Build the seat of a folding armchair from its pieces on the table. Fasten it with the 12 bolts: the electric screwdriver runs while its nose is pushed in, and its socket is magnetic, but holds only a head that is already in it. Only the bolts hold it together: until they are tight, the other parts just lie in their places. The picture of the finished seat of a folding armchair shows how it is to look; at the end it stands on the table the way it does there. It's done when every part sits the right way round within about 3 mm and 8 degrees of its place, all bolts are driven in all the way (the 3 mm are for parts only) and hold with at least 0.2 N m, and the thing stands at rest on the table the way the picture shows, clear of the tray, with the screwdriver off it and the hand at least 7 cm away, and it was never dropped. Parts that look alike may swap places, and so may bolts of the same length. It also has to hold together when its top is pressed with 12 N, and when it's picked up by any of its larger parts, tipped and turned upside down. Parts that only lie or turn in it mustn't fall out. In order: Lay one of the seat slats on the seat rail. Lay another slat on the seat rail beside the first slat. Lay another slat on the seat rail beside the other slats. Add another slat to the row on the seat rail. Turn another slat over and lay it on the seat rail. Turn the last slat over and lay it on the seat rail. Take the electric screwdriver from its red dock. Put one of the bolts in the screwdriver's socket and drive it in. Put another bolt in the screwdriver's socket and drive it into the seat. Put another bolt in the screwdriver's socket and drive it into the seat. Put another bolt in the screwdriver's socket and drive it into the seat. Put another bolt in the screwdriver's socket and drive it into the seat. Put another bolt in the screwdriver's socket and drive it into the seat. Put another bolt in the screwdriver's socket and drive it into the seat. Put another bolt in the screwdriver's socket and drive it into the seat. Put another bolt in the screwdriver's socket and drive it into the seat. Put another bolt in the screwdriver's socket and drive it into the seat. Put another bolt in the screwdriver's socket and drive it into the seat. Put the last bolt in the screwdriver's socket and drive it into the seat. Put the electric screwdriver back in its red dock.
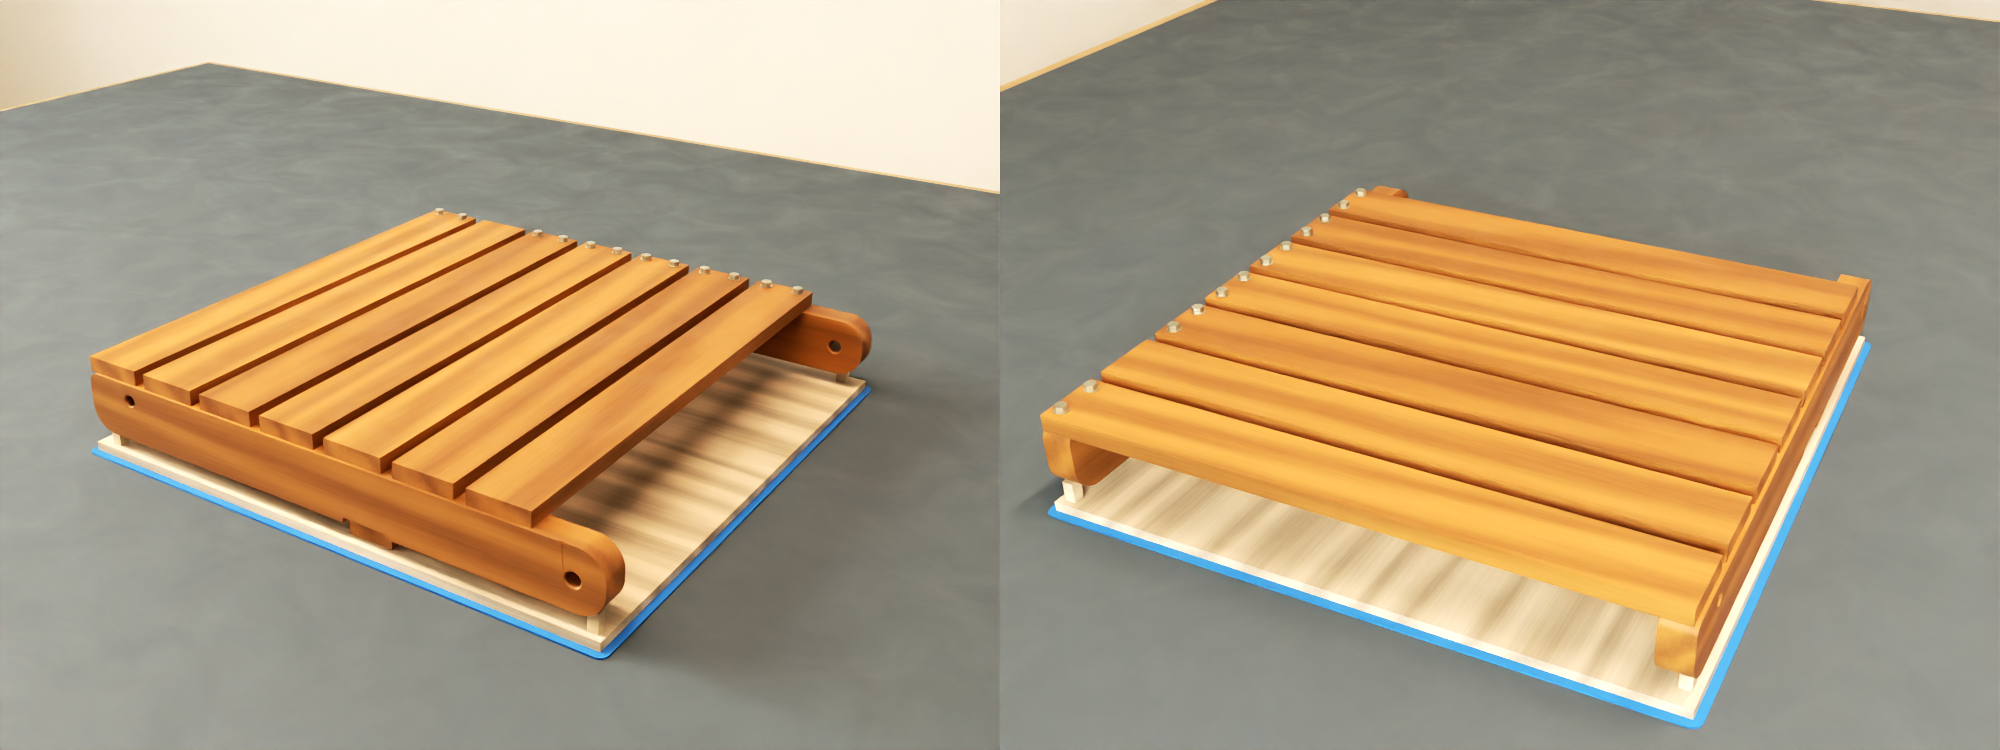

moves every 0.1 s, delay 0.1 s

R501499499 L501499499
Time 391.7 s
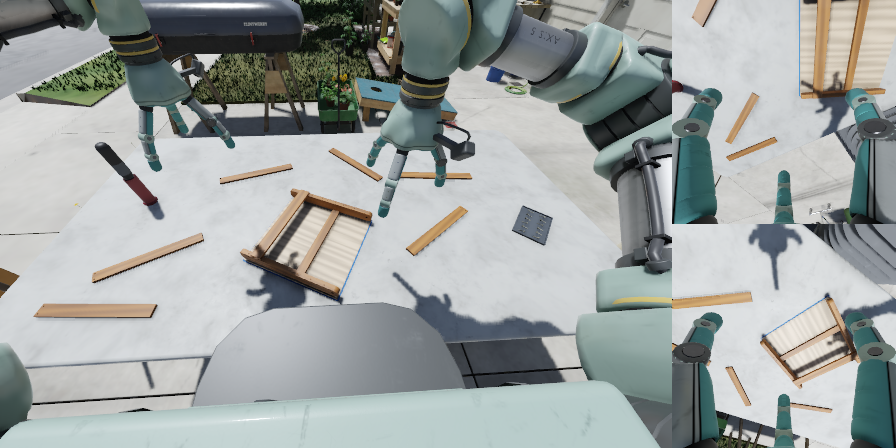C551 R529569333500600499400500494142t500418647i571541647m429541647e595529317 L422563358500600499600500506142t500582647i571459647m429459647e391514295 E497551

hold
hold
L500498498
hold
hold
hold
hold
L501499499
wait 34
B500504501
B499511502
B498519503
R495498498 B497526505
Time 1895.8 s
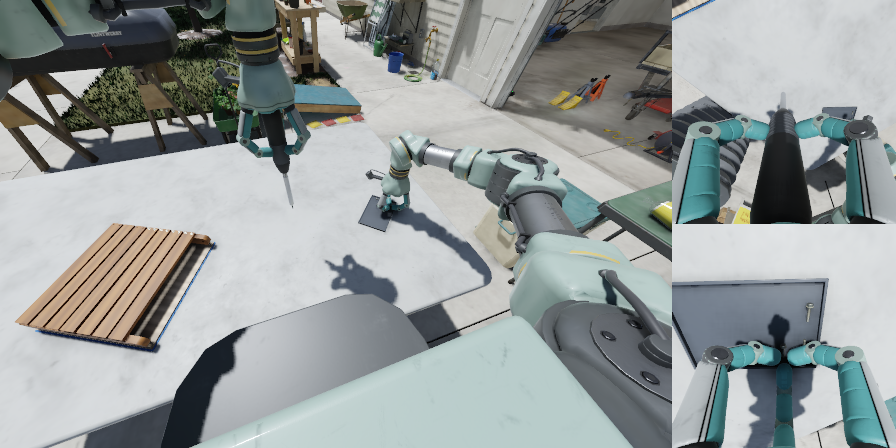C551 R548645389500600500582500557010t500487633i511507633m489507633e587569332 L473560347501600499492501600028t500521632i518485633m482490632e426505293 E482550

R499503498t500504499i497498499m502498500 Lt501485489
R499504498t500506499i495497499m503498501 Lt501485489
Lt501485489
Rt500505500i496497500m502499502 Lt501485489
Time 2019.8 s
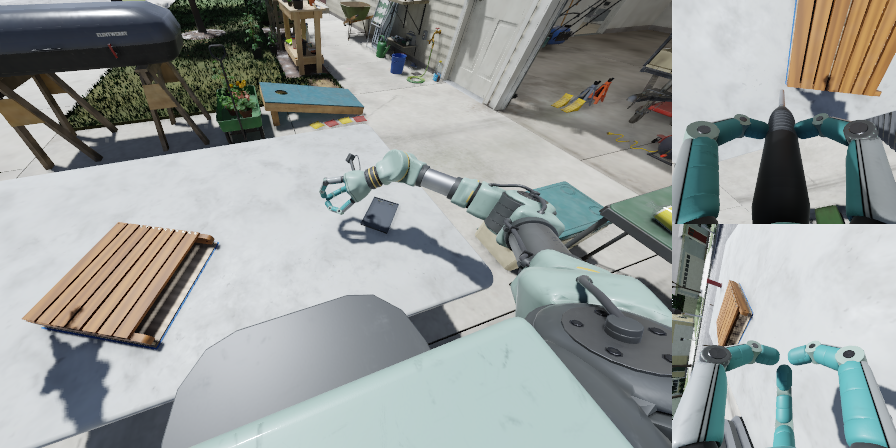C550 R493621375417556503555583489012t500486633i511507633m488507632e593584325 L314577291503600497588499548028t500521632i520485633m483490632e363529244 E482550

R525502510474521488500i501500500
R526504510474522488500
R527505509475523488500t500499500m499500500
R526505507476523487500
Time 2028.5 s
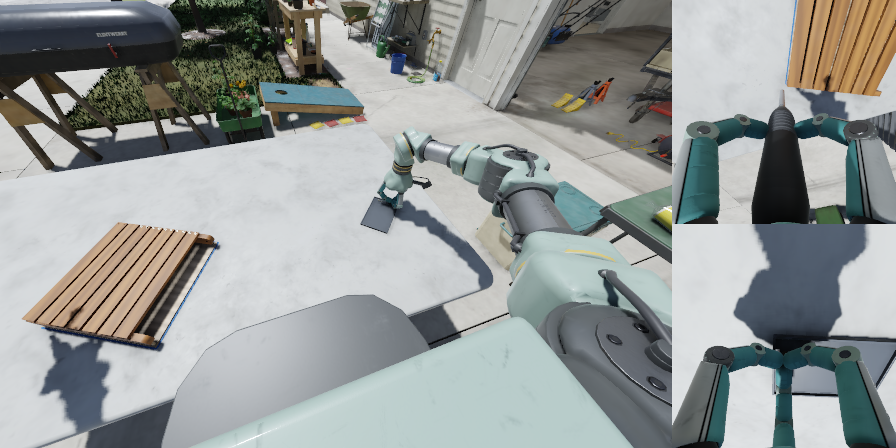C550 R551645394501600499422500438003t500490630i508504630m492504629e585568334 L314577290503600497588499548028t500521632i520485633m483490632e363529244 E482550

R501502498
R501501499
hold
R501500499t500505500i496497500m504498500
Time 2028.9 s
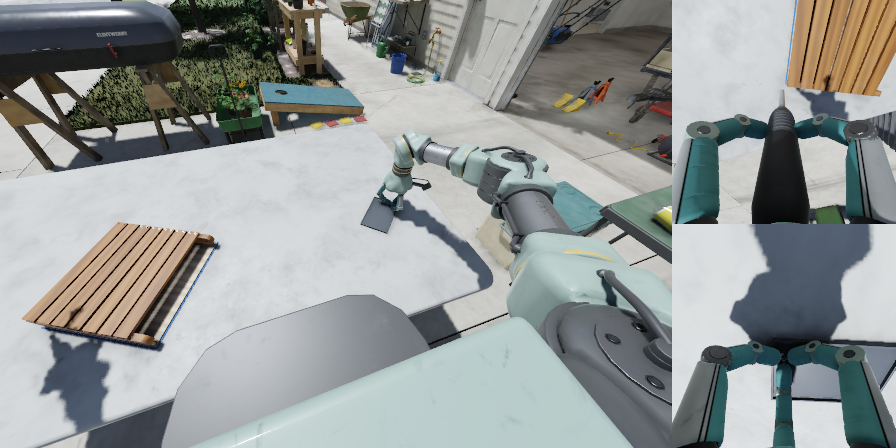C550 R551646394501600499422500437010t500487632i512507633m489506632e585568334 L314577291503600497588499548028t500521632i520485633m483490632e363529244 E482550

hold
Ri495497500
Rt500499501i497499500m504498501
Ri500500499
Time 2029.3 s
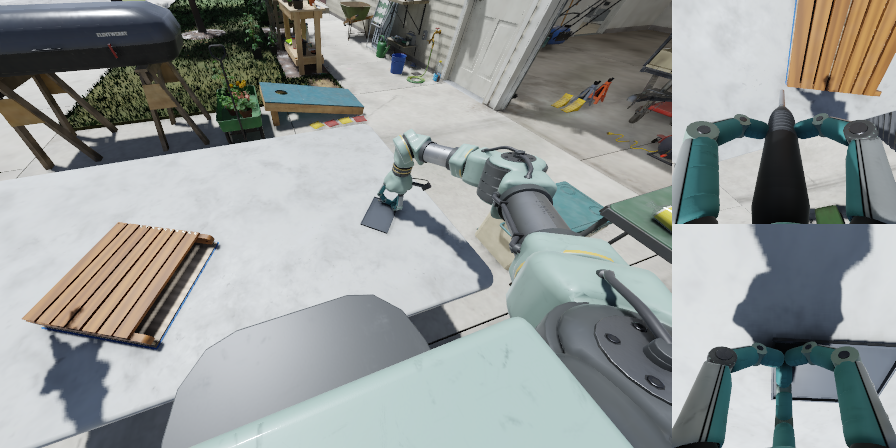C550 R551646394501600499422500437002t500491632i508505633m493504632e584569334 L314577291503600497588499548028t500521632i520485633m483490632e363529244 E482550

R501500499t500500499i498499499m502499501
Rt500503498i495498497m501499498
R500500496t500505497i492496495m504498496 Li477512481
R499499494t500506496i491495493m506497495
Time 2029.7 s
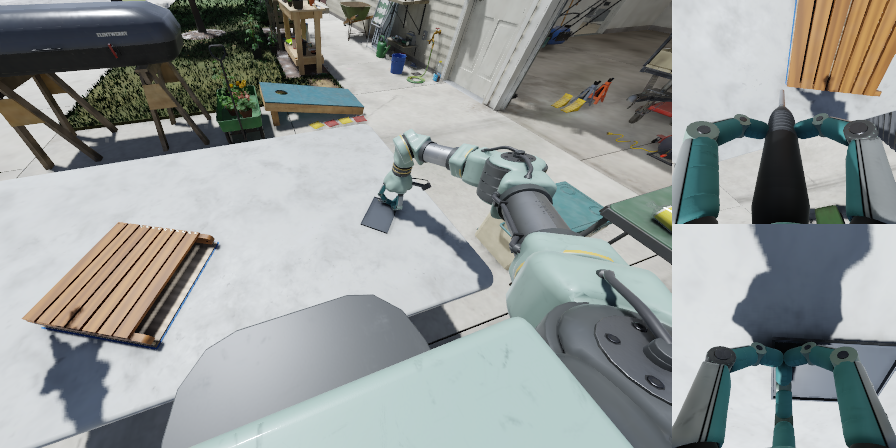C550 R551646394501600499422500437000t500491632i507504633m494503632e584569334 L314577291503600497588499548028t500521632i520485633m483490632e363529244 E482550

R498499492t500506497i492496494m506497496
R498499492t500504498i494497496m504498497
R499499494t500501499i498499499m501499499
Rt500499500i501500500m499500500
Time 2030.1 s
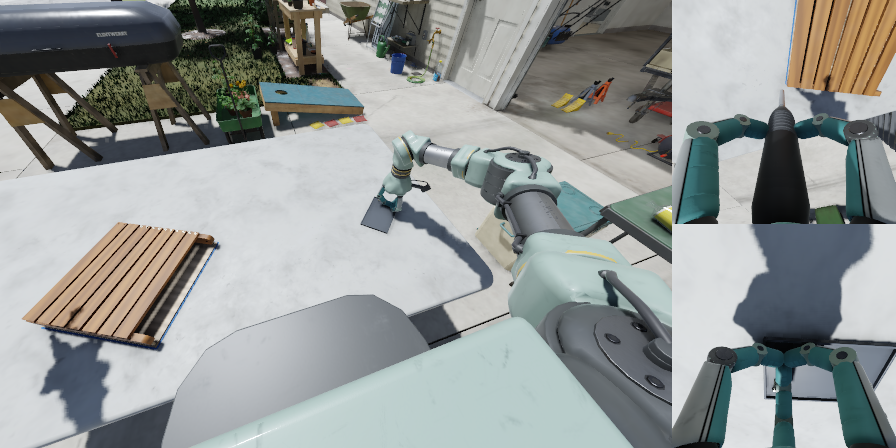C550 R550646391501600499422500437000t500491632i507504633m494503632e586568334 L314577291503600497588499548028t500521632i520485633m483490632e363529244 E482550

Rt500497500i502501500m498501500
Ri503502500m497502500
Rm497502501
Rt500497500i504502500m496503501
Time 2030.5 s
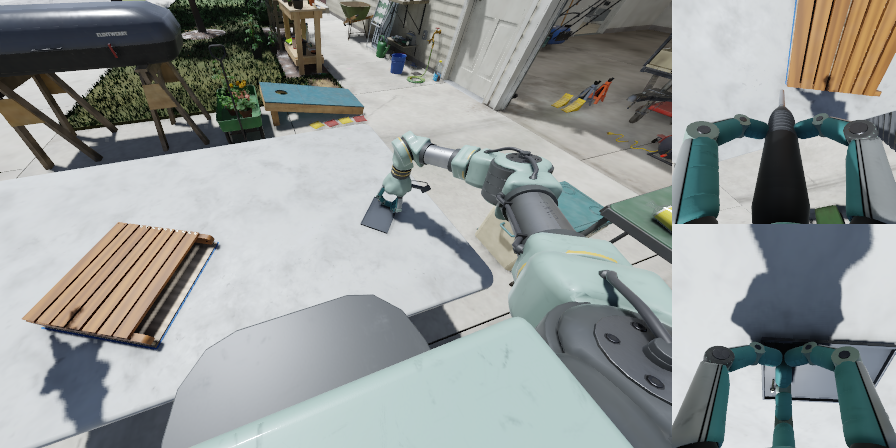C550 R550646391501600499422500437005t500489632i509505633m491504632e586568333 L314577291503600497588499548028t500521632i520485633m483490632e363529244 E482550

R501498499
R501497499i502501500m497502501
R501494499m499501500
R501492499
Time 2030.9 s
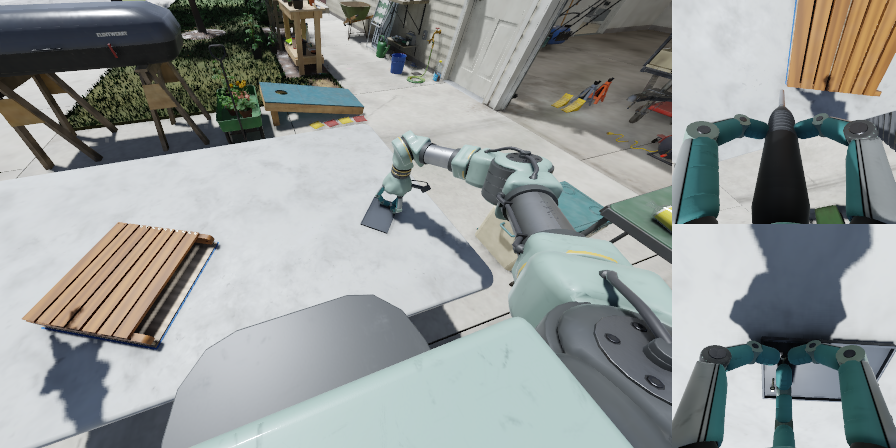C550 R550646391501600499422500437012t500486632i512507633m488507633e586568333 L314577291503600497588499548028t500521632i520485633m483490632e363529244 E482550

R498489500
R495488502i499500499m501500500
R492487503t500502499i496498497m503498498
R492489502t500505498i493496496m506496497
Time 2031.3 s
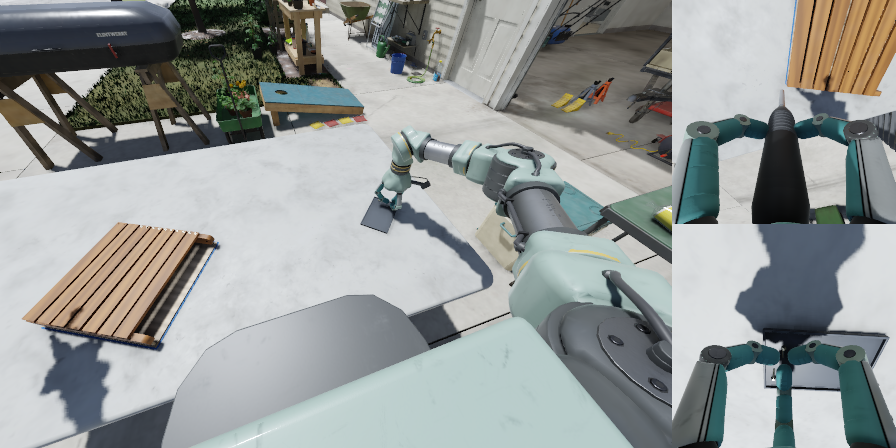C550 R549643391501600499422500437012t500486632i512507633m488507632e586566334 L314577291503600497588499548028t500521632i520485633m483490632e363529244 E482550

R494492501t500505497i494496496m506496496
Rt500499501i502502502m498501502
hold
Ri504503503
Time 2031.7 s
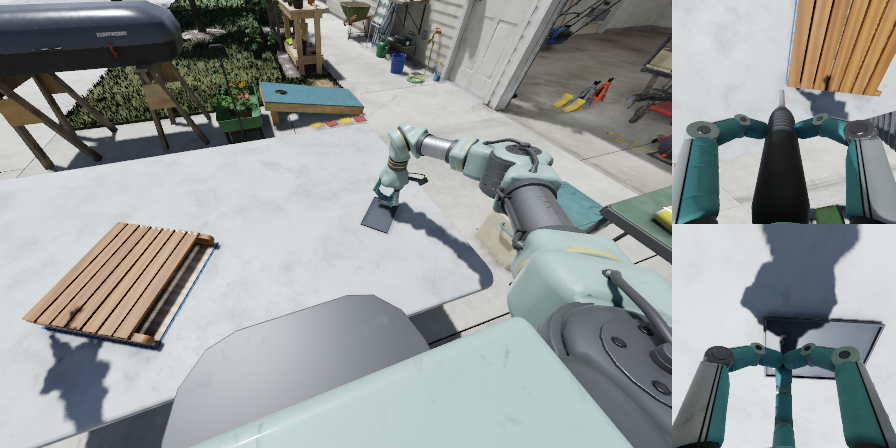C550 R546640392501600499422500437004t500489631i508505631m491505631e585565335 L314577291503600497588499548028t500521632i520485633m483490632e363529244 E482550

hold
hold
hold
hold
hold
hold
hold
hold
hold
hold
hold
hold
hold
hold
hold
Lt501487492
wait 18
Lm520507487
hold
hold
hold
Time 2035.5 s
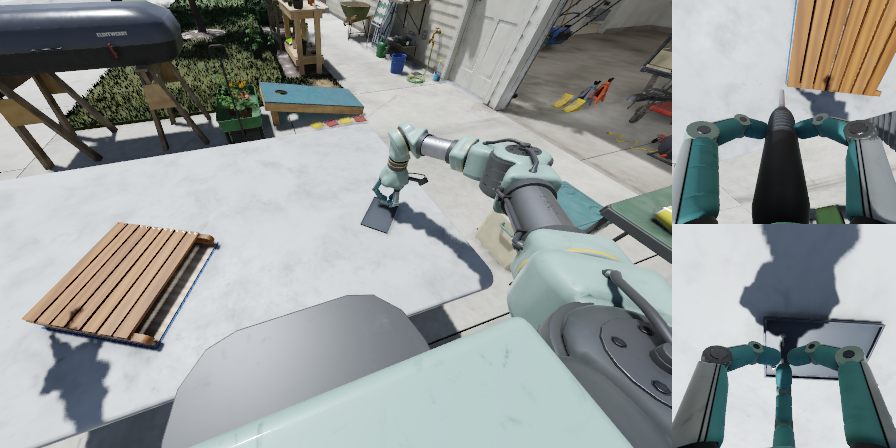C550 R546640392501600499422500437010t500487632i511507632m489506633e585565335 L314577290503600497588499548028t500521632i520485633m483490632e363529244 E482550

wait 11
R501502499
R501507499500501501500
R502510499
R503510499500502500500
R502509499
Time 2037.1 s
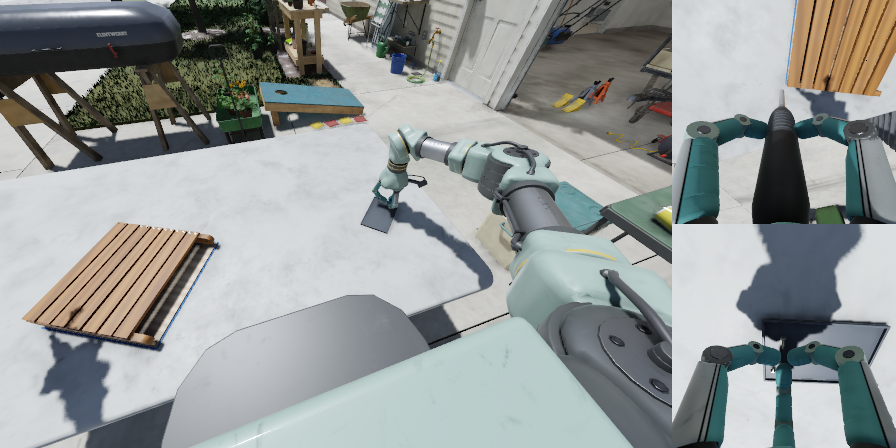C550 R546642392500600499422499438010t500487632i511507632m489506633e584567335 L314577291503600497588499548028t500521632i520485633m483490632e363529244 E482550

R501508499
R501506499
R501504499
R501503499
